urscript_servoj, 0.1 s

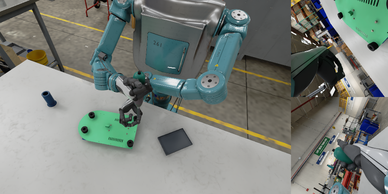R joints 43 14 -35 98 118 -35 37, 472 61 1183, -43 80 42, 88 47 -1, 0, tips 65 96 78, 21 30 75, 5 30 60. L joints 80 3 -117 100 -9 -98 32, 517 -1 932, 80 55 -22, -57 82 1, 0, tips 18 -39 106, 19 -51 108, 7 -43 70. Torso joints 310. Base. Camera 790 129 1490, -61 -19 -77, -38 92 7
servoj([0.7460, 0.2459, -0.6121, 1.7062, 2.0601, -0.6112, 0.6484]) # right
rq_move(255) # right
set_thumb([0.065, 0.096, 0.078]) # right
set_index([0.021, 0.030, 0.075]) # right
set_middle([0.005, 0.030, 0.060]) # right
servoj([1.3981, 0.0461, -2.0403, 1.7504, -0.1537, -1.7110, 0.5632]) # left
rq_move(255) # left
set_thumb([0.018, -0.039, 0.106]) # left
set_index([0.019, -0.051, 0.108]) # left
set_middle([0.007, -0.043, 0.070]) # left
set_torso([0.310])
set_base([0.000, 0.000, 0.0000])

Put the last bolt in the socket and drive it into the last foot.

servoj([0.7495, 0.2486, -0.6103, 1.6997, 2.0656, -0.6263, 0.6458]) # right
set_thumb([0.064, 0.096, 0.080]) # right
set_index([0.022, 0.033, 0.065]) # right
set_middle([0.006, 0.034, 0.057]) # right
set_thumb([0.018, -0.040, 0.105]) # left
set_middle([0.006, -0.043, 0.071]) # left
